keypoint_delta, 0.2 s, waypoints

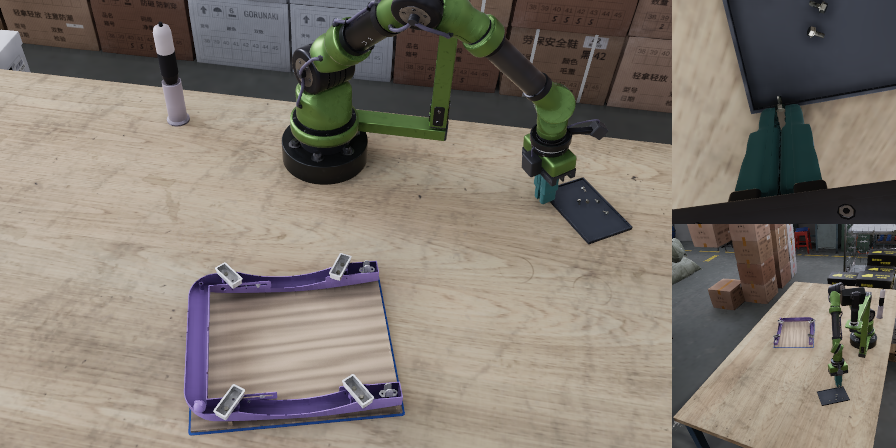R 391 939 1006, 14 99 6, 39 0 -92, 6. Camera 961, 0 71 70, 100 0 0

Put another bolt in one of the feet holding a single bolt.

R498484494495499505501499498
